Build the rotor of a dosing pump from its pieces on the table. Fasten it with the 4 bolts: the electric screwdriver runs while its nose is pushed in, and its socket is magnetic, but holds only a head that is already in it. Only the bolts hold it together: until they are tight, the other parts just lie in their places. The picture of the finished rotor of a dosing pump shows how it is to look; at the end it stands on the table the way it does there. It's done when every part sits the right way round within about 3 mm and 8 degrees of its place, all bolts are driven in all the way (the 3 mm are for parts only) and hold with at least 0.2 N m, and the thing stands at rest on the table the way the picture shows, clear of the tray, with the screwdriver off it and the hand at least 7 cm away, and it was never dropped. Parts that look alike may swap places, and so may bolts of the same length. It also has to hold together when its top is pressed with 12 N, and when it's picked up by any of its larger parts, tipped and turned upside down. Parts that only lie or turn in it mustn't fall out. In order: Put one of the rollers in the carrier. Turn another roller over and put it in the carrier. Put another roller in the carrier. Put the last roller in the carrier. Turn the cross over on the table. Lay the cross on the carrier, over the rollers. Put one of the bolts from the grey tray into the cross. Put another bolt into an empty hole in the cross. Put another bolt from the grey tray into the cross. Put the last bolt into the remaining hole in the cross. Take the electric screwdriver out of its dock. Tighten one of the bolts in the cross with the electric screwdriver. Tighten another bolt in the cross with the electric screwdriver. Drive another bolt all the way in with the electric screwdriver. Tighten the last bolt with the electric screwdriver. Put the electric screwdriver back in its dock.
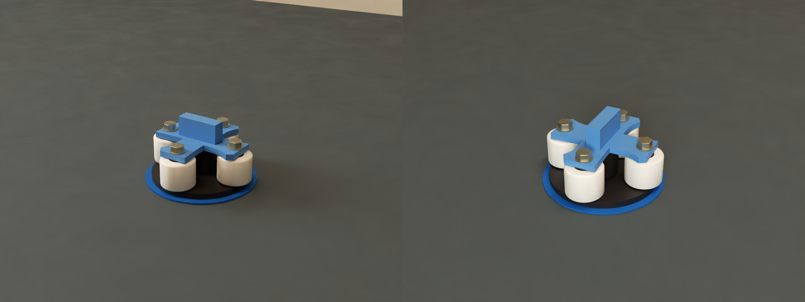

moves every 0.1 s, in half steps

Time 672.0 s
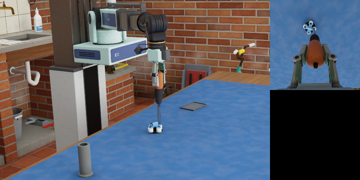C515 R520608684502600501555498584037e510551706

hold
hold
hold
hold
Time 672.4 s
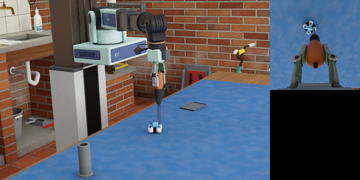C515 R520608684502600501554498584037e510552706

hold
hold
hold
hold
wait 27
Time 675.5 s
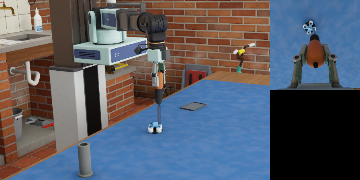C515 R520608684502600501555498584037e510552706

hold
hold
hold
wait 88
R505504507498500504500
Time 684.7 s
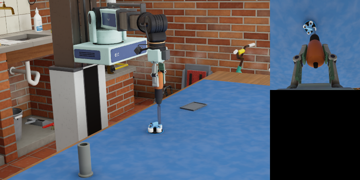C515 R520608684502600501555498584037e510552706

R517500514493500509500
R532498525486500521500
R545500534479500528500
R555506541475500534500
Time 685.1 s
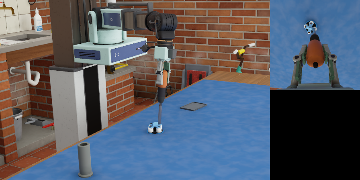C515 R525607688490599491554513583037e518551713

R560510544472500538500
R560516544472500538500
R558522543475500536500
R547518536479500528500
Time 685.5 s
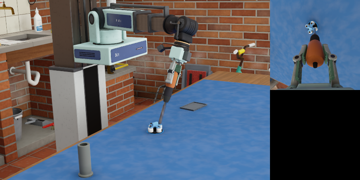C515 R535611695469592475548538579037e536557728

R532512525484500519500
R515498511493500507500
R504486502
R498478498502500498500
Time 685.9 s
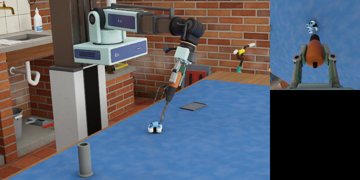C515 R537611697464589471546544577037e542560733

R498474498
R498478500500500500500
hold
hold
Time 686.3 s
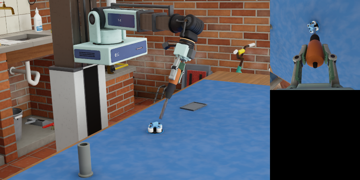C515 R537608697464589472547543577037e542557733

hold
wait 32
R498484498
R495466493
R484458478500500498500
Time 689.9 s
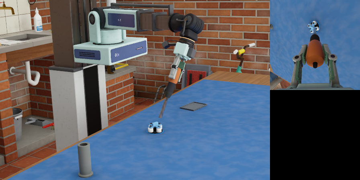C515 R537606697464589472547543577037e541555733

R468462459502500496500
R448470435505500494500
R433474416507500493500
R422474403507500491500
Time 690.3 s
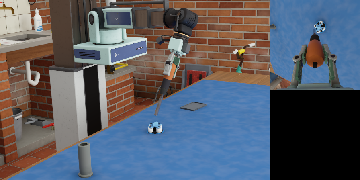C515 R530600688467591474548540578037e534550723

R419474396507500491500
R417476392507500491500
R421478392507500491500
R423478393507500489500
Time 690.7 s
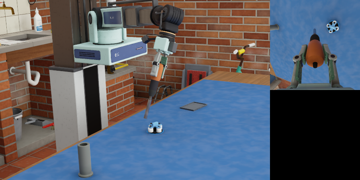C515 R516597669473594479550533580037e521545704

R421476394507500489500
R417476394507500489500
R415476394507500491500
R417476394509500491500
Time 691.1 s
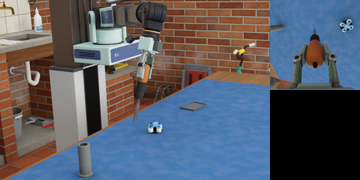C515 R503593651480596483552525582037e508540684

R419474392509500491500
R421474392507500491500
R421474394507500489500
R421474394507500489500
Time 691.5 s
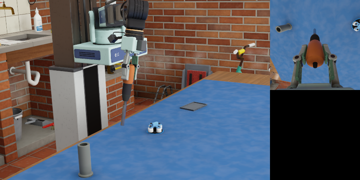C515 R490589633485598488553518583037e494536664

R419474392507500489500
R420474390507500491500
R418474390509500491500
R417474392509500491500
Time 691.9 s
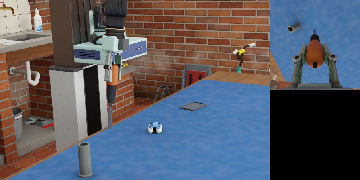C515 R477585614492599493554510583037e480531643

R417476394507500489500
R417476396507500489500
R419476396507500489500
R430480407507500491500
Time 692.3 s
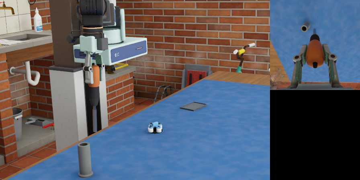C515 R463581596498600498555502584037e464528622

R443486425505500492500
R462502450
R477518470502500498500
R489524485
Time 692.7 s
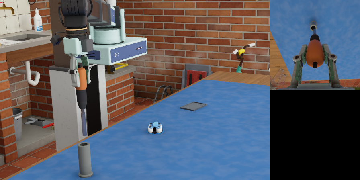C515 R456581585502600501555498584037e456527609

hold
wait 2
R500498502
hold
hold
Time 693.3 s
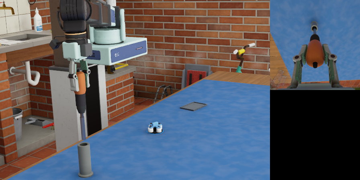C515 R455584585502600502555498584037e455529608

hold
hold
R500498500500500498500
hold
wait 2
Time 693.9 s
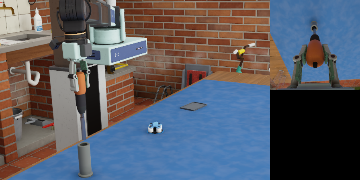C515 R455584585503600502555497584037e455530608

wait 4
R500504500500500502500
R500524502
R500550502498500504500
R500576500
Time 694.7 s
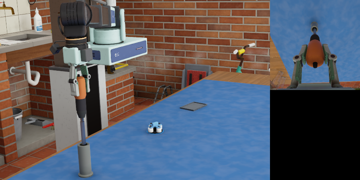C515 R455589585501600501555499584037e455533609

R500590500
R498596500
R498588500
R498570500
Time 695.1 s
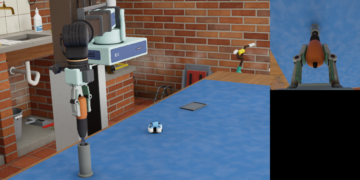C515 R455605585501600501555499584037e455547609

R500550500
R500538500
R500528502
hold
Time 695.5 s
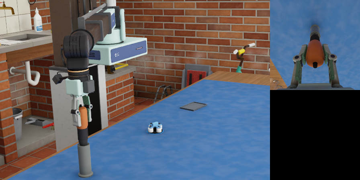C515 R455612585501600501555499584037e455554609

R500504500
hold
hold
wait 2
R500502500500500500518
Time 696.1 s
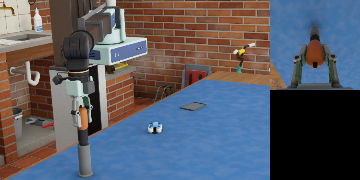C515 R455612585501600501555499584037e455555609

hold
hold
R500500500
R500494500
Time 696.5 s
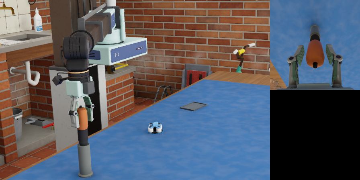C515 R455612585501600501555499584055e455555609

R500470500
R502440500
R502404500
R502386500
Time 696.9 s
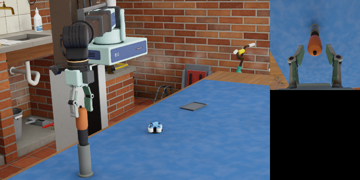C515 R455601584501600501555499584055e456548609

R502390500
R502410500
R500446500
R500474498
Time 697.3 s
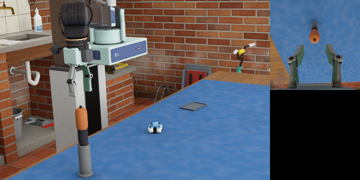C515 R455587585501600501555499584055e456533609

hold
hold
R500500500
hold
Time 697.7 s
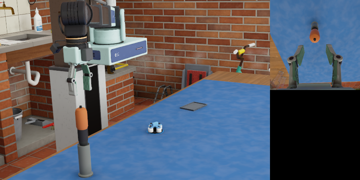C515 R455587584501600501555499584055e456533608

hold
hold
hold
hold
